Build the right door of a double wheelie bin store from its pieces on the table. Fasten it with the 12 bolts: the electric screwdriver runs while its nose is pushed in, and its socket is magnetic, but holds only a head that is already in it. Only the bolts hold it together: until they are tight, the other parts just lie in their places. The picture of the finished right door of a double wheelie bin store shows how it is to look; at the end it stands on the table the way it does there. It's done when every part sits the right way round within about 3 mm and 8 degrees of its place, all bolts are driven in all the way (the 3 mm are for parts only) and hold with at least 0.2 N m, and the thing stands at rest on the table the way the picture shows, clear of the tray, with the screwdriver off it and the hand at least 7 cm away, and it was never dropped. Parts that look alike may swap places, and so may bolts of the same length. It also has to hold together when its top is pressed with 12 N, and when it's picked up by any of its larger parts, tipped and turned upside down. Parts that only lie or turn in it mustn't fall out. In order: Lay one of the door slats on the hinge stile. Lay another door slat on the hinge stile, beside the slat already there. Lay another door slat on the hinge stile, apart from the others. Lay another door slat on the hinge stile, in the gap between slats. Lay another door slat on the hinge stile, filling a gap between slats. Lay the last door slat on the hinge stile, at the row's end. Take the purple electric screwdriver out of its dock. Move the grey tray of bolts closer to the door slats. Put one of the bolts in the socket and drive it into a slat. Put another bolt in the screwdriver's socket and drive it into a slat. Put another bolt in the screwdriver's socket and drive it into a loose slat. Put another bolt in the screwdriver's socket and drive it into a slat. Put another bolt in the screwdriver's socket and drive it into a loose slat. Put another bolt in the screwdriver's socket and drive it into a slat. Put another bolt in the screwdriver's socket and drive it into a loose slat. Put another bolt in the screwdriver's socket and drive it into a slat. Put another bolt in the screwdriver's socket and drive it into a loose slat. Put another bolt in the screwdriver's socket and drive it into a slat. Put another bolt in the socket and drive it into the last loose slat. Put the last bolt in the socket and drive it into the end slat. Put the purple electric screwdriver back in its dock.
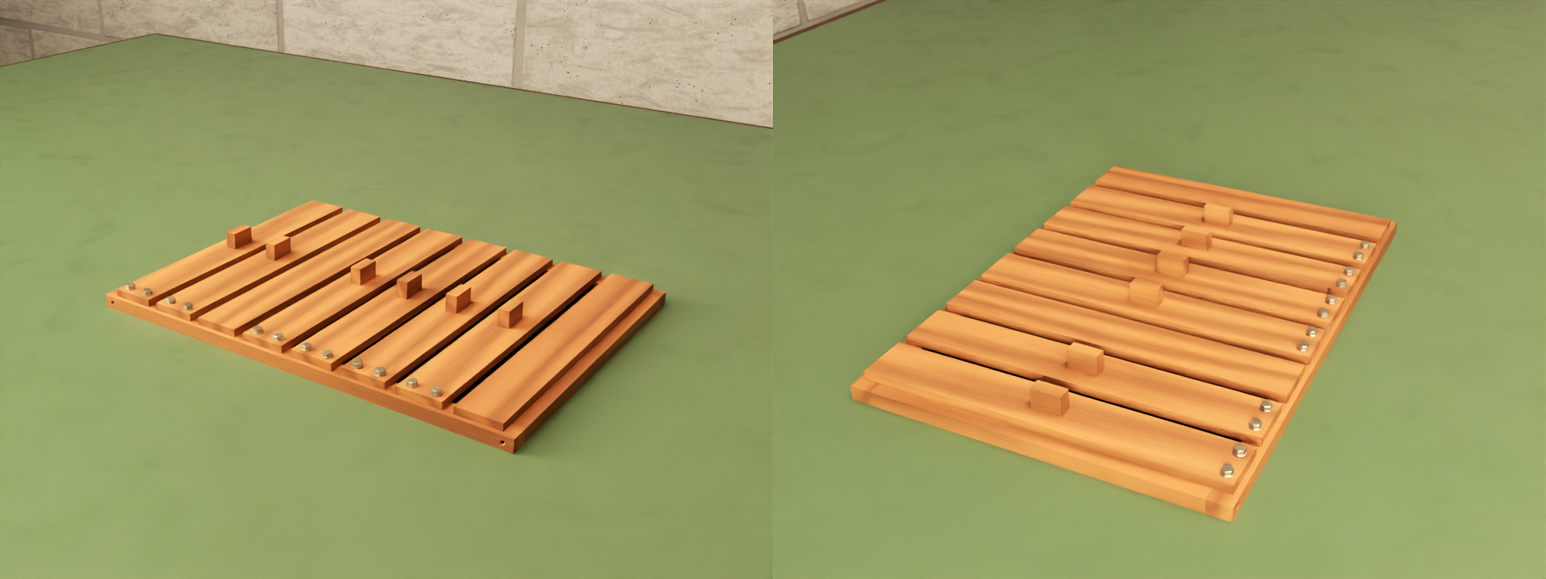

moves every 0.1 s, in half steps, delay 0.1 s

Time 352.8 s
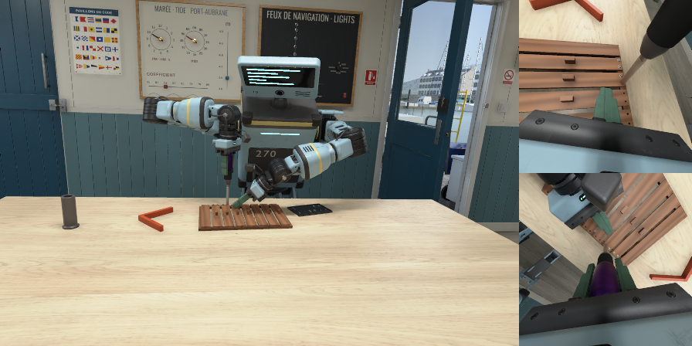C514 R473576550499600500458500409034e400522575 L480606541426567506509500600000e591544559

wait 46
R500508500
R500502500
R500494500
R501488502
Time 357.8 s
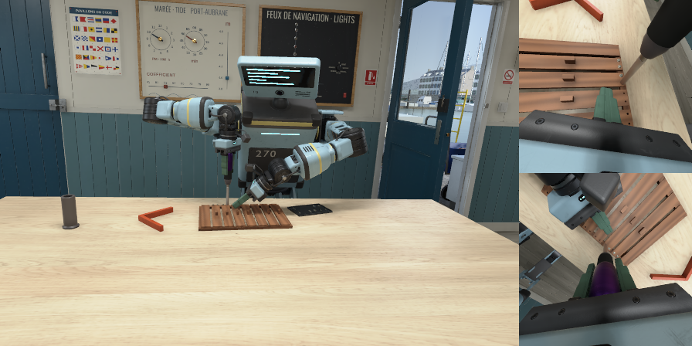C514 R473576550499600500458500409034e400522575 L480606541426567506509500600000e591544559

R501482502
R501470502
R500466500 L501500502
R499468498 L503488501
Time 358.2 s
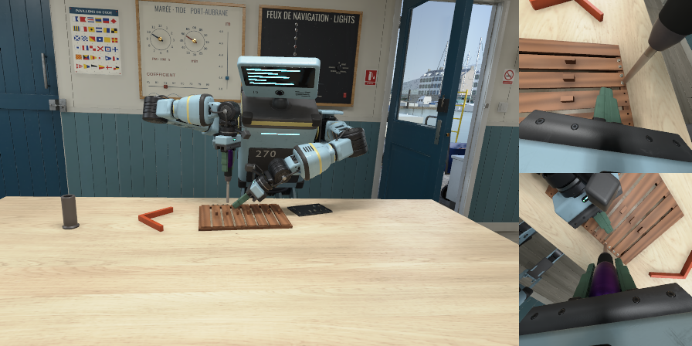C514 R473572551500600500458500409034e401521576 L480606541426567506509500600000e591544559

R499468498 L512474501496502497514
R500466500 L541470502482508487509
R500468500 L572478504468516476500
R500480500 L594492504458524465500
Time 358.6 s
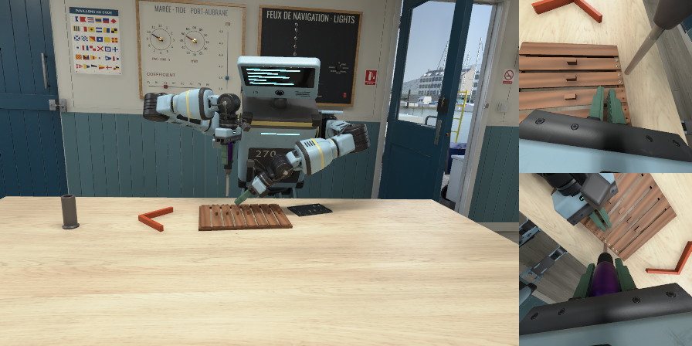C514 R473566550500600500458500409034e401519576 L484602542429570505512505599008e593537559

L606504505454530456500e513390522
R500500500 L613506506455534451500
L615504507459536449500
L614502505463538449500e521446523
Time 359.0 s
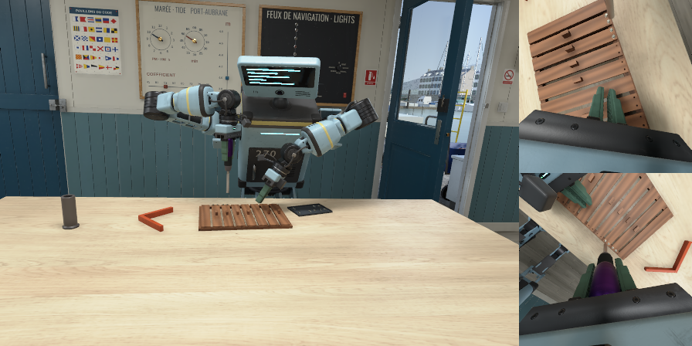C514 R473563550500600500458500409034e401518576 L505601543452587491537529588008e597515564

L614500504469540446500e532478515
L614500504471540443500e538500510
Re501496502 L614500505476540443500e539510507
L617498506481540440500e537508506
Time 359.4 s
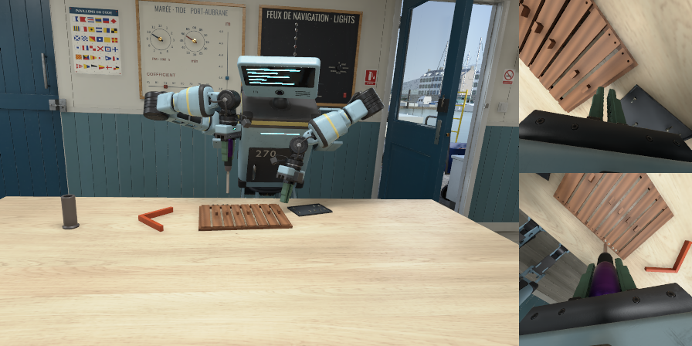C514 R473564550500600500458500409034e401518576 L532601544487596475574526562008e606508568

L609498508487538442500e527508504
L577512506492526457500e516520496
L539520503496512478500
L514516502500504491500
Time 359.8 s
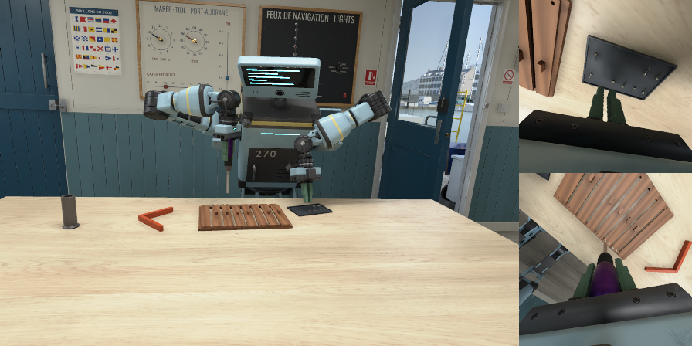C514 R473563550500600500458500409034e401517576 L551601545512594467590503542008e611510569

hold
hold
hold
hold
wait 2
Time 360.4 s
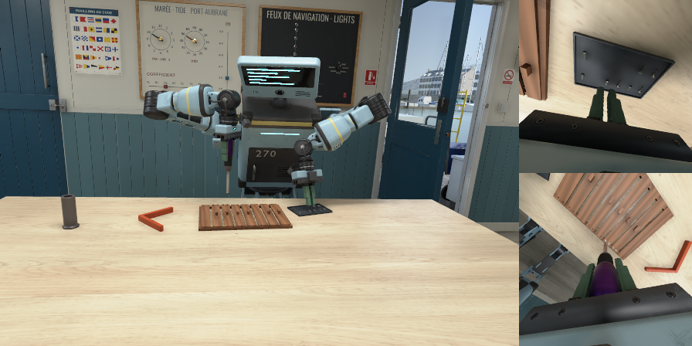C514 R473563550500600500458500409034e401517576 L552603545515593467591500541008e610512568

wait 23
L502504499
L503514496500502500500
L504522494
L503526492
L503522492
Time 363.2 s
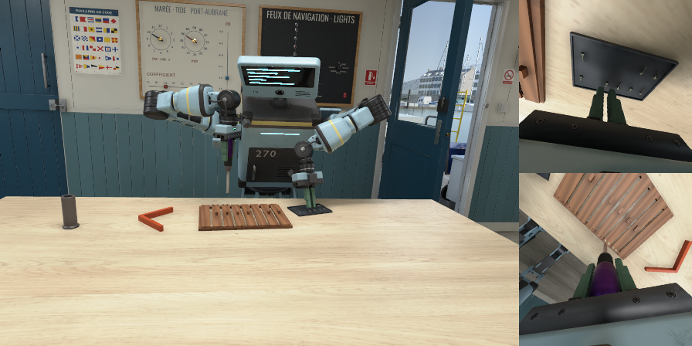C514 R473563550500600500458500409034e401517576 L553606544515593467592500540008e610514567

L503516496
L504508498
L502504499
hold
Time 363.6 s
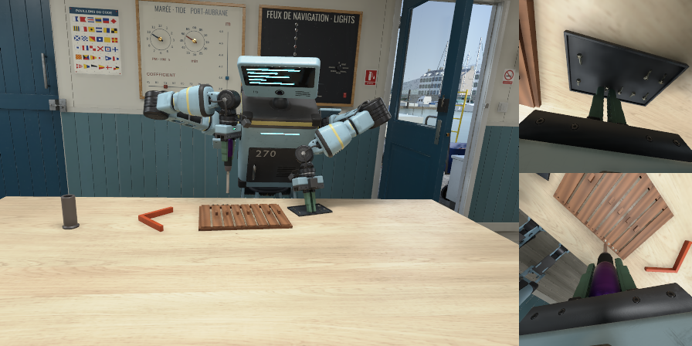C514 R473563550500600500458500409034e401517576 L553609543515593467592500540008e610516567

hold
L502504499500500500492
hold
hold
hold
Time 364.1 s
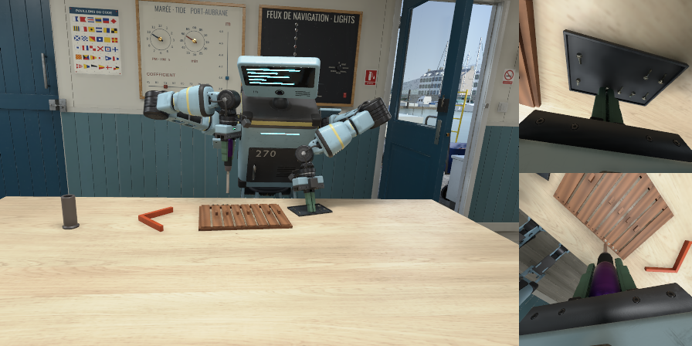C514 R473563550500600500458500409034e401517576 L554609543515593467592500540002e611516567

hold
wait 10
R503498501 L500502500
R516496501500494500500 L497494504
R535494503500488500500 L496484506501498502500
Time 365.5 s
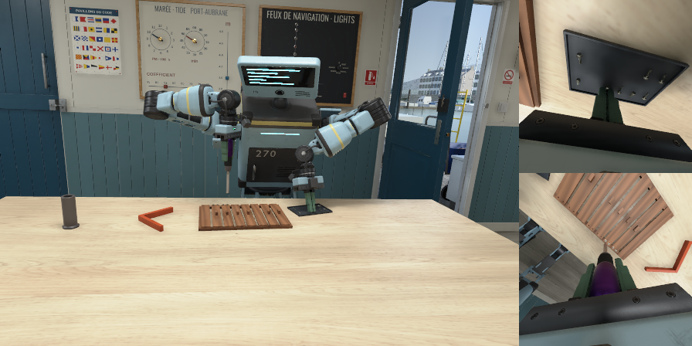C514 R473563550500600500458500409034e401517576 L553609543515593466592500540002e611516567

R556492505500484500500 L495474507501494511500
R569490508500480500500 L495470507504486525500
R578490508500476500500e563478460 L494476510510474542500e572506529
R581490506499476498500 L491484509514464555500
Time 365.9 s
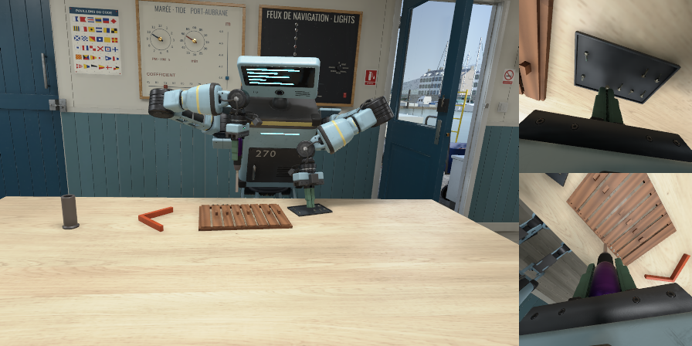C514 R484562551499600500468500405034e410514570 L552604545508594468589507545002e615515569

R579490505499476498500 L490488507521460559500
R577490506500476500500e569482468 L490486507525460559500
R575492507500476500500 L492486506529460557500
R578492508500478500500 L494486510534462555500e567546545
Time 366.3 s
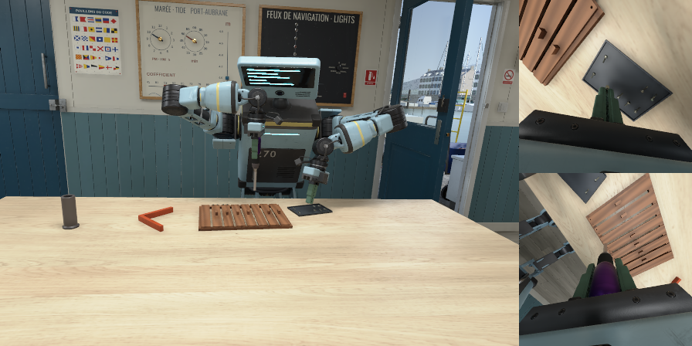C514 R501560553499600500486500401034e424510562 L550601546476595480564531570002e634522577

R577492506499478498500 L497490513538464553500
R577492506499476498500 L500496513541466551500
R575494507500476500500 L498502514547468550500
R575490507500476500500 L497502513551472548500
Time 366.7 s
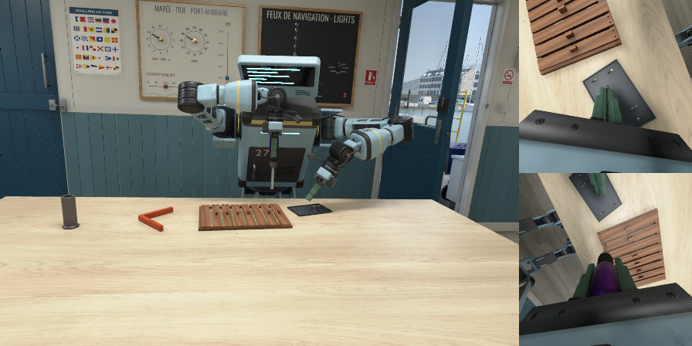C514 R517559554500600500503500400034e440508556 L550599549444583494529527592002e647533587

R575490507500476500500e575494494 L497502513555474544500
R574492505499478498500 L496502513556478541500
R567502504499480498500 L483504515542486530500e501546506
R558512504499484498500 L469506513525492519500
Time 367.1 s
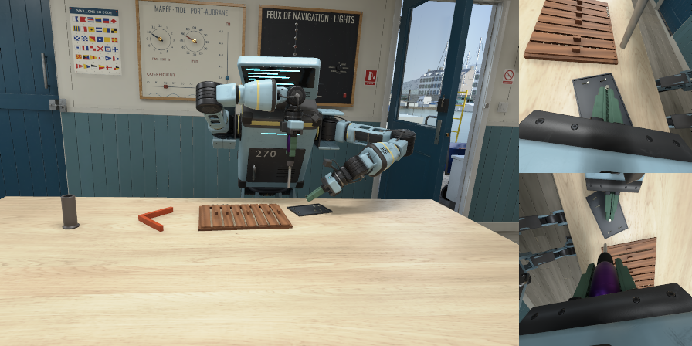C514 R536557556500600500523500403034e460508554 L549600552418556510505489599002e652550593

R535522503500490500500e534508496 L461506511513496509500
R513524500 L466502508
R502516499 L479502504
hold
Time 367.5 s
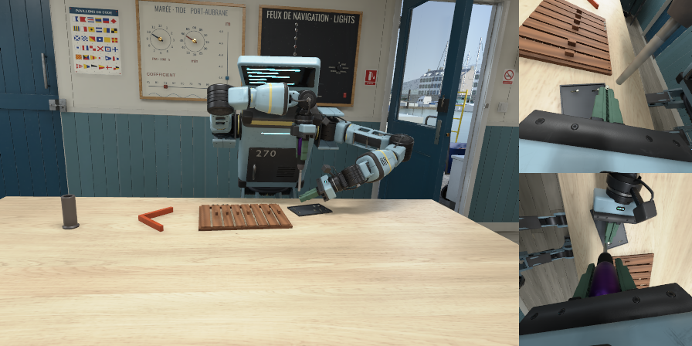C514 R542561556500600500529500404034e465509554 L542601554414550513503481598002e650551591

hold
hold
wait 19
R499500498
R498502496
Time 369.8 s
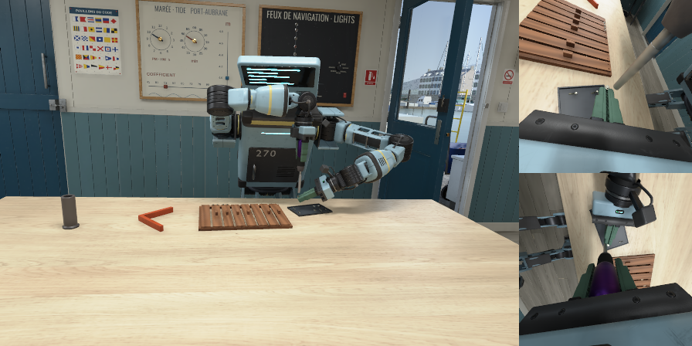C514 R542562556500600500529500404034e465510553 L542601554415550513503481598002e649552590

R496504493500498500500
R494504492
R495506494500498500500
R498508496
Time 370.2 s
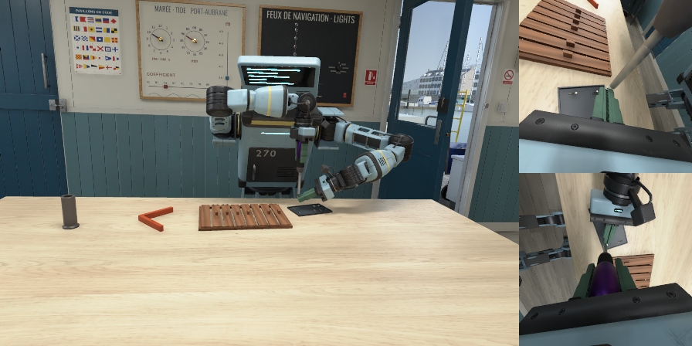C514 R541564555500600500529500404034e464511553 L542601554415550513503481598002e649552590

R500508500
R500506500 L500498500
hold
R497502499
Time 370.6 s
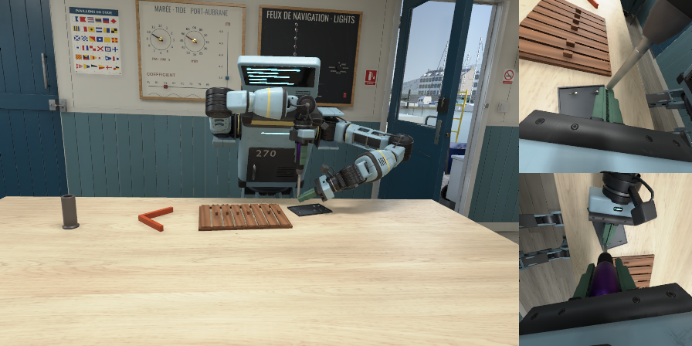C514 R541565554500600500530500405034e464512553 L542601554415551513503481598002e649551590

R498502496
R503502496
L502498499494500501500
R502500499 L502498499483500502500
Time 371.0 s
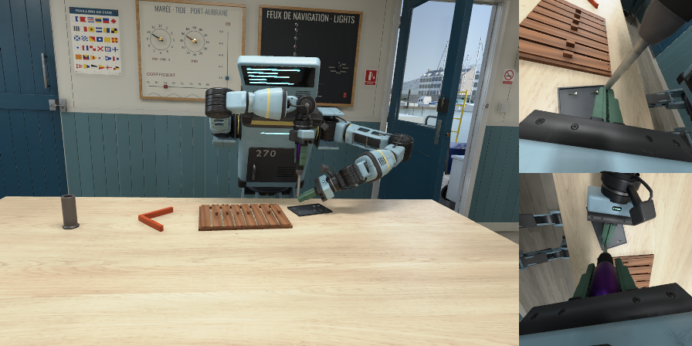C514 R541565554500600500530500405034e464512552 L541601554415551513503481598002e649551590

R498500501 L501498497477500503500
L499498498476500501500
L499498498480500501500
hold
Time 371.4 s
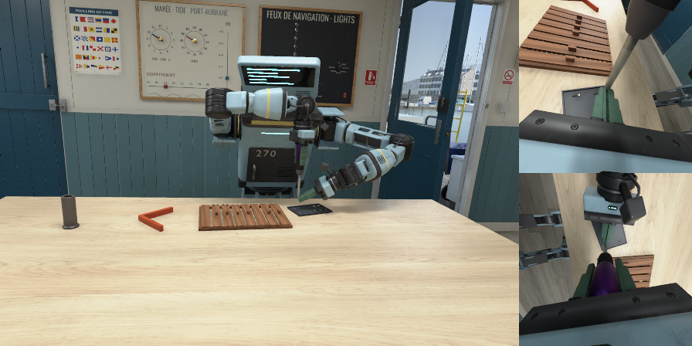C514 R541565554500600500530500405034e464512552 L542601554414551505503496600002e651551592

R501500502
hold
hold
R500500500
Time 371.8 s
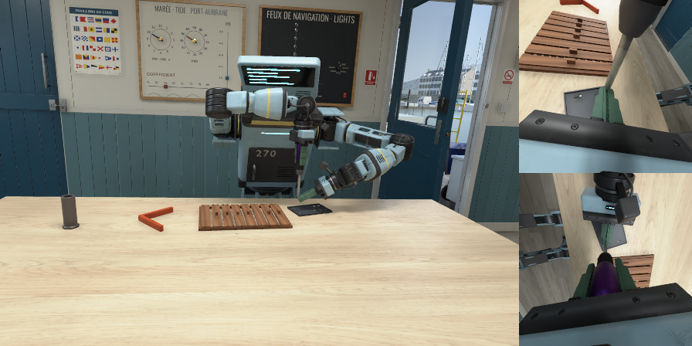C514 R541565554500600500530500405034e464512552 L542601553414551503503500600002e651551593

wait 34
L500500500500500500514
L500500500500500500508
hold
hold
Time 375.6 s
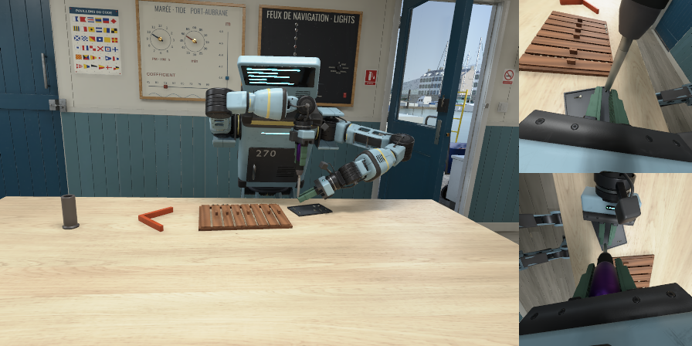C514 R541566554500600500530500405034e464512552 L541601553414551503503500600010e651551592

L503500501
L515492499
R497498499 L527482500500500500491
R482496500500506500500 L524472495499502498500
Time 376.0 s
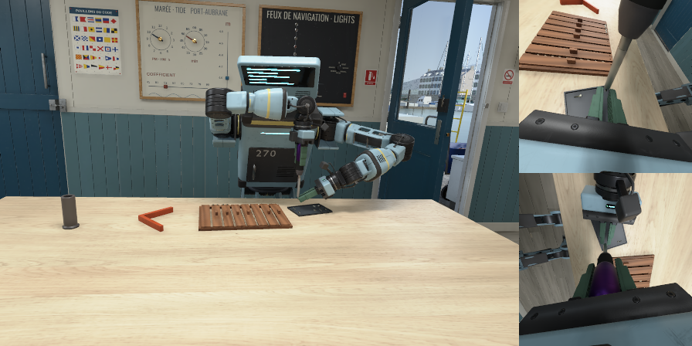C514 R541566554500600500530500405034e464512552 L544600553414551503503500600003e653551595

R460496500500514500500e462492504 L507468492
R436496496500522500500 L464480487499502494500e477478462
R418496496500528500500 L423498485500502491500
R411492496500530500500 L403504484500502491500
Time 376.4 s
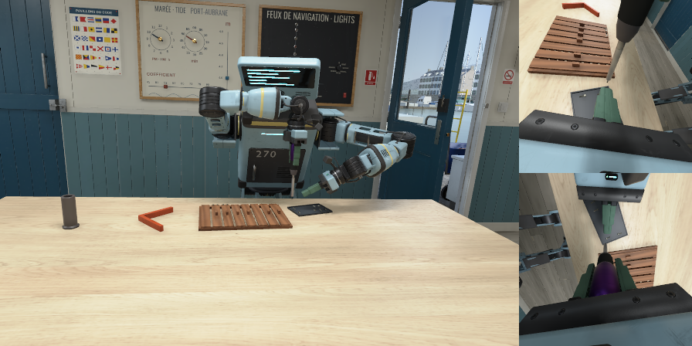C514 R531565554500600499518500402034e451511553 L541595551416554504505501600000e648546588

R409492496500530500500e411494518 L402508487500502491500e420470419
R409492496500530500500 L406506487498502492500
R407492497501532502500 L405506485497502490500
R409494496503532501500e414502534 L404508487499502489500
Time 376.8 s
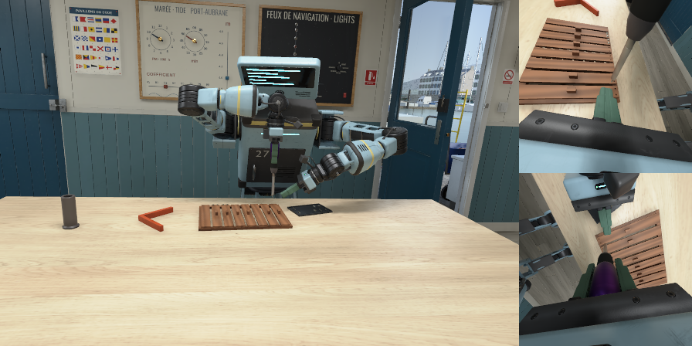C514 R514564553500600499498499400034e436511557 L522596548419559505506500600000e635542575

R411492496500532500500 L404504487500502491500
R411492497500530500500 L406504487500502491500
R413494496500530500500 L407504484498502492500e397476464
R418500496501530502500e428512545 L424516487499500494500
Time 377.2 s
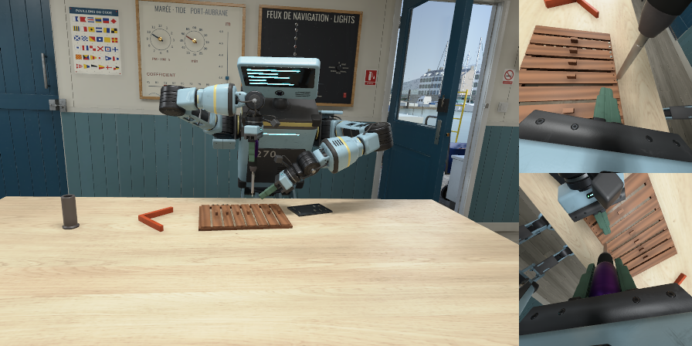C514 R494563552500600500475500403034e418512565 L502597546424564507508500600000e614537564

R425508497501526502500 L449530492500500496500
R453516496500516500500 L475532495
R479526499 L495536498499500498500
R497516499 L503522496
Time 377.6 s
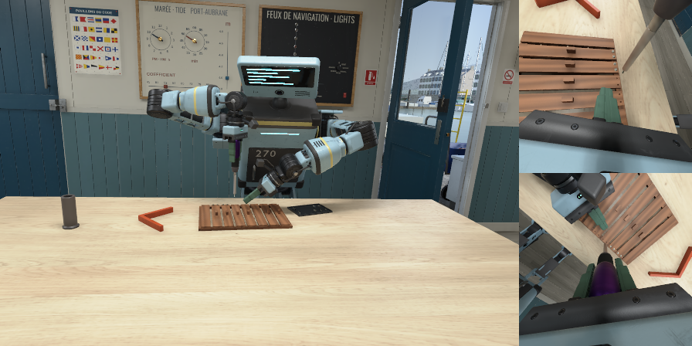C514 R479566551500600500457500410034e405517573 L489603544426567507509500600000e599538560

R500504500 L502514499
L500506500
R500498500
hold
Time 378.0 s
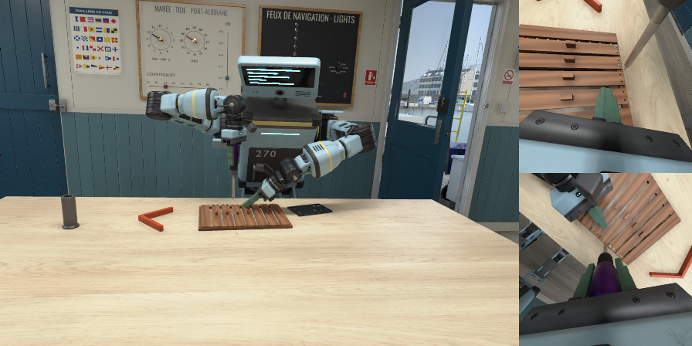C514 R478567551500600500458500409034e405517573 L490606543426567506509500600000e599540560

hold
hold
hold
hold
hold
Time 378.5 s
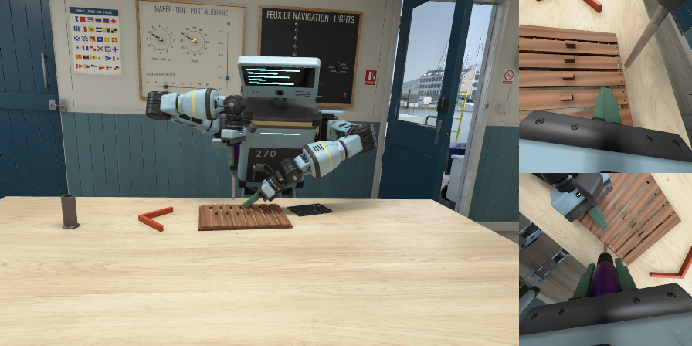C514 R478567551500600500458500409034e405517573 L490606543426567506509500600000e599540560

hold
hold
hold
hold
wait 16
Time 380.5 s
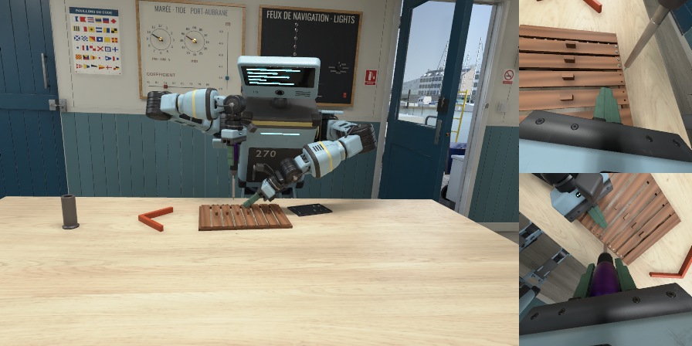C514 R478567551500600500458500409034e405517573 L490606543426567506509500600000e599540560

R500500500
R500508500
R500514500
R499518498
R499518498
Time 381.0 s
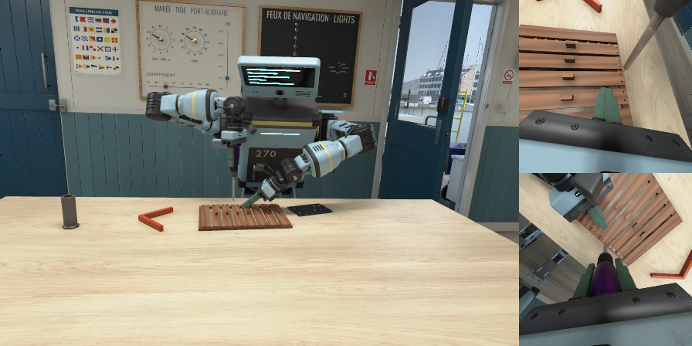C514 R478570551500600500458500409034e404519573 L490606543426567506509500600000e599540560

R500514500
R500510500
R499506498
R499504498
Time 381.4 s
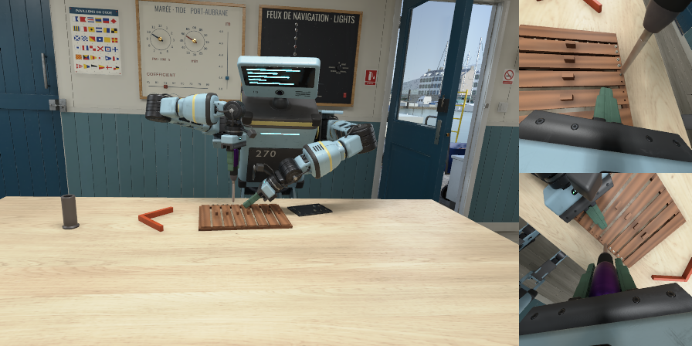C514 R478573551500600500458500409034e404520572 L490606543426567506509500600000e599540560

hold
hold
hold
hold
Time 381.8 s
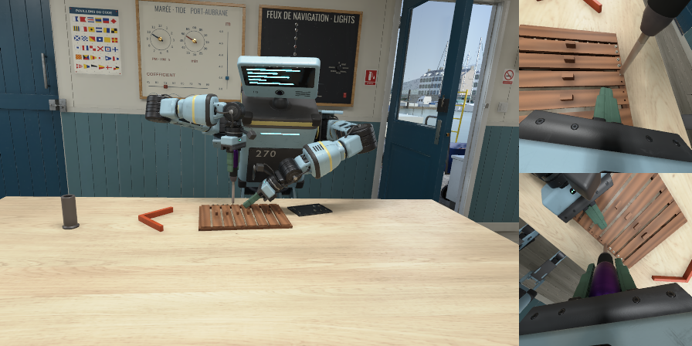C514 R478573551500600501458500409034e404520572 L490606543426567506509500600000e599540560

R500500500
R500504500
R500510500
R502514499
R502516499
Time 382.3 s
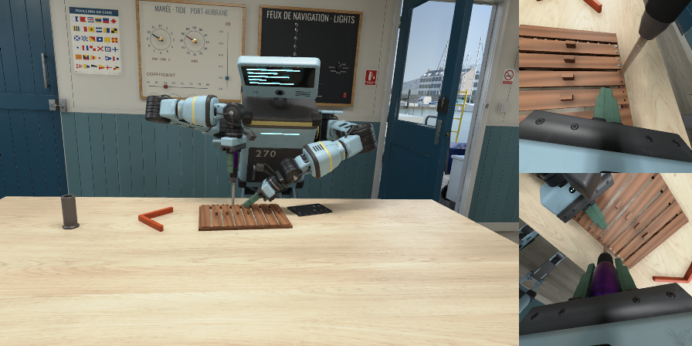C514 R478575551500600500458500409034e404521572 L490606543426567506509500600000e599540560

hold
R499508498
hold
hold
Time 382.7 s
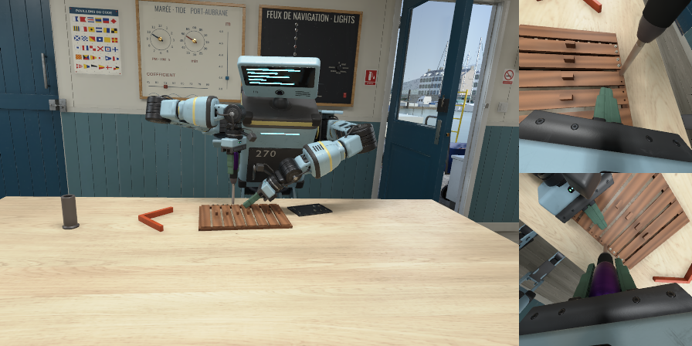C514 R478575551500600500458500409034e404521572 L490606543426567506509500600000e599540560

hold
hold
hold
hold
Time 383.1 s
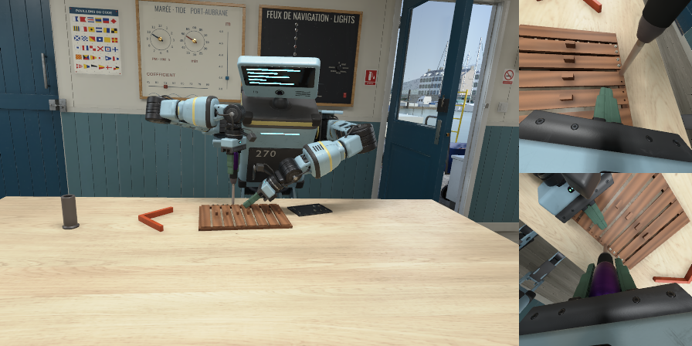C514 R478575551500600501458500409034e404521572 L490606543426567506509500600000e599540560

R500510500
hold
hold
hold
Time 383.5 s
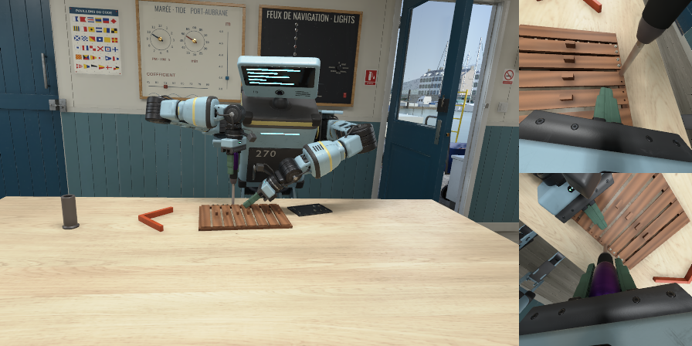C514 R478576551500600500458500409034e404521572 L490606543426567506509500600000e599540560

hold
hold
R499508498
hold
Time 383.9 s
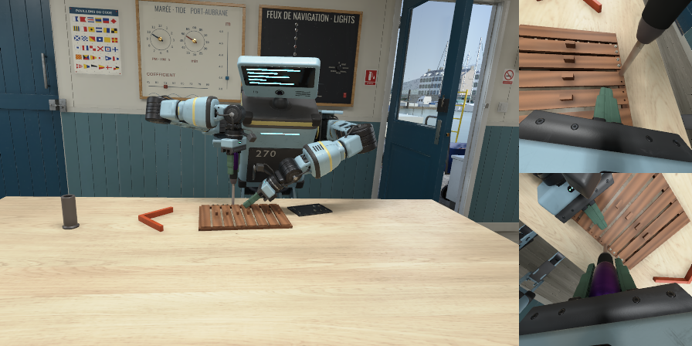C514 R478576551500600500458500409034e404522572 L490606543426567506509500600000e599540560

R501510497
hold
hold
hold
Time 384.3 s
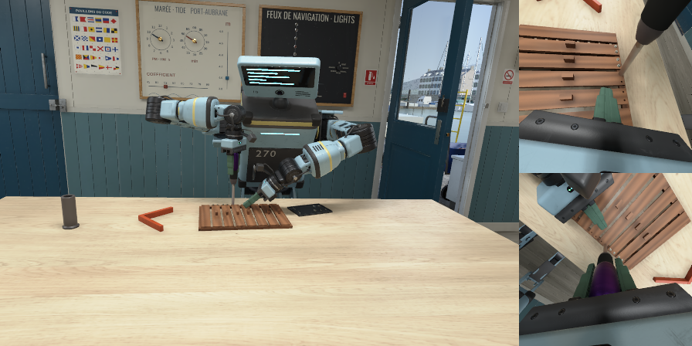C514 R478576551499600501458500409034e404522572 L490606543426567506509500600000e599540560

hold
hold
hold
R500510500
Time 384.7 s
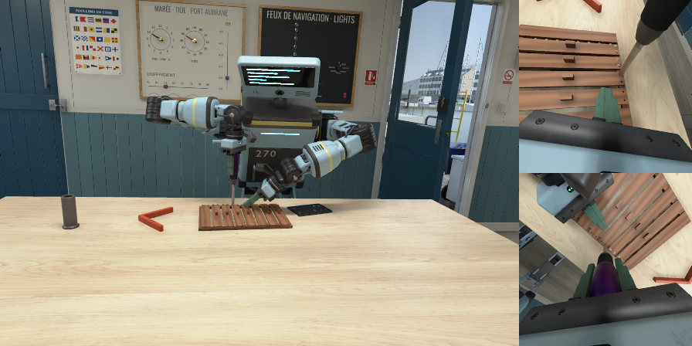C514 R478576551499600501458500409034e404522572 L490606543426567506509500600000e599540560

hold
R499508498
hold
hold
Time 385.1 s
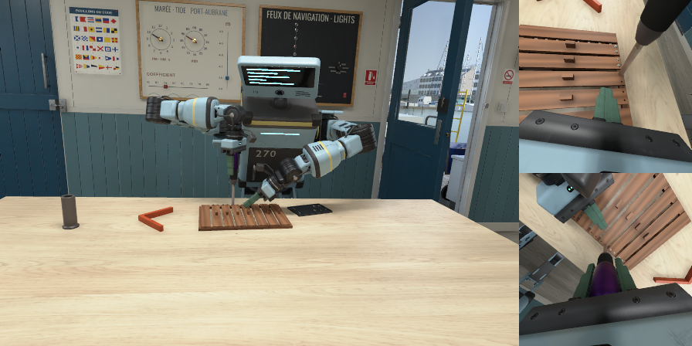C514 R478576551500600501458500409034e404522572 L490606543426567506509500600000e599540560

hold
R500510500
hold
hold
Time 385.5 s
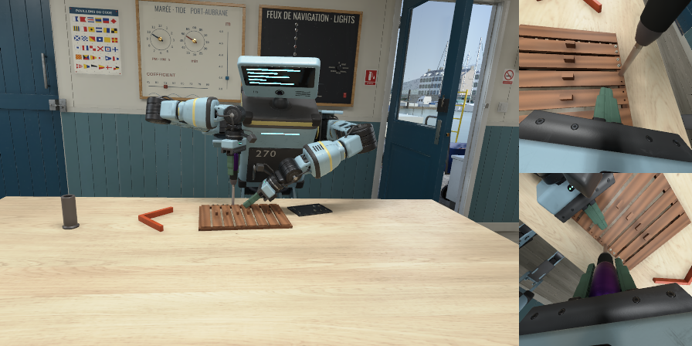C514 R478576551500600500458500409034e404522572 L490606543426567506509500600000e599540560

hold
hold
hold
hold
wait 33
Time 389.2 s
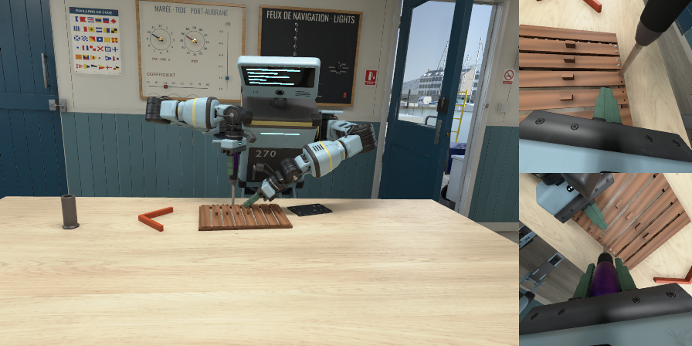C514 R478576551500600500457500409034e404522572 L490606543426567506509500600000e599540560

hold
hold
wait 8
R499504498
R501498497
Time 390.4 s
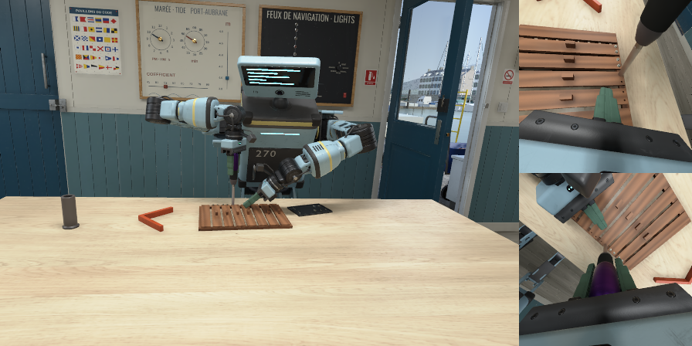C514 R478576551500600500457500409034e404522572 L490606543426567506509500600000e599540560

R501490497
R499482498
R499474498
R499466498
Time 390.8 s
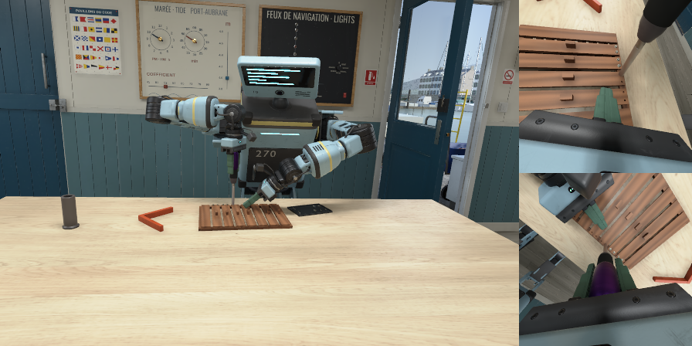C514 R478575551500600501458501409034e404521572 L490606543426567506509500600000e599540560

R500466500 L501492502
R500468500 L501478502500500500514
R501468502 L512466501488512499509
R500466500 L527470500471530496500
